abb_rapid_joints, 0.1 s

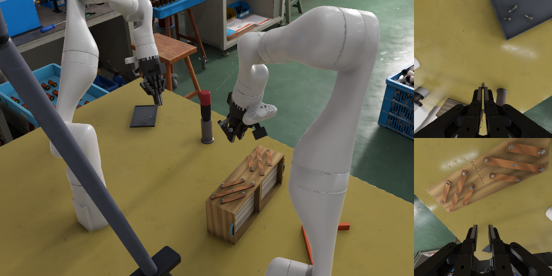R joints 23 25 -31 95 8 46 17, 397 73 241, 10 31 -95, -95 31 0, 20. L joints -34 43 -4 78 -12 81 111, 475 497 151, -19 -40 -90, 94 18 -28, 3. Camera -348 -544 945, 57 56 -60, 68 -73 -4
T_ROB_R: MoveAbsJ [23.1,25.0,-31.3,94.9,7.7,45.9,17.3], vmax, fine, tool0;
T_ROB_R: g_MoveTo 20.0;
T_ROB_L: MoveAbsJ [-34.1,43.3,-4.3,78.4,-11.7,80.7,110.7], vmax, fine, tool0;
T_ROB_L: g_MoveTo 2.6;

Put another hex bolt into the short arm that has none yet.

T_ROB_R: MoveAbsJ [25.8,25.6,-29.5,95.1,9.2,44.3,13.4], vmax, fine, tool0;
T_ROB_L: MoveAbsJ [-32.2,41.9,-2.3,78.1,-14.7,84.5,101.9], vmax, fine, tool0;
T_ROB_L: g_MoveTo 3.5;
